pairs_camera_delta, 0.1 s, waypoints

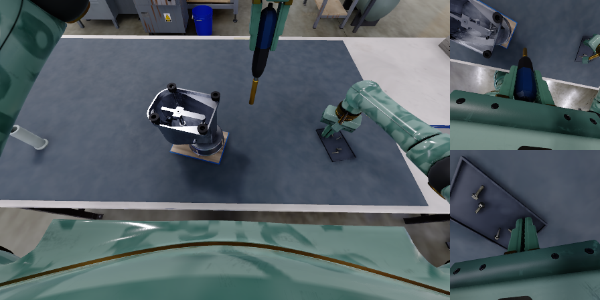R 405 -65 687, 0 47 88, -89 -40 21, 3. L 71 -202 320, 0 47 88, 100 2 -1, 28. Base. Head 1 62. Camera 1353, 0 -46 -89

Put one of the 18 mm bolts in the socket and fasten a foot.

R: position x=+0 y=+1 z=-1 rotation rx=+0.0 ry=+0.4 rz=+0.6 grip=-2 | L: position x=+0 y=+0 z=-1 rotation rx=+0.4 ry=-0.2 rz=-0.3 grip=-10 | base forward=+0 left=+0 turn_left=+0.0
